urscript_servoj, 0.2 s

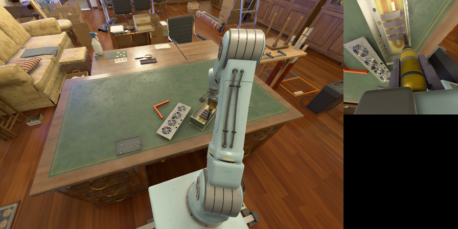R joints 26 38 -3 104 -9 44 12, 511 -238 926, -1 0 -100, -81 -59 1, 33. Torso joints 540. Base. Camera 13 161 1524, 62 -20 -76, -30 -95 0
servoj([0.4534, 0.6619, -0.0438, 1.8104, -0.1615, 0.7738, 0.2178])
rq_move(140)
set_torso([0.540])
set_base([0.000, 0.000, 0.0000])

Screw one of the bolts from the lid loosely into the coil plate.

servoj([0.4569, 0.6660, -0.0403, 1.8129, -0.1562, 0.7635, 0.2172])
rq_move(255)
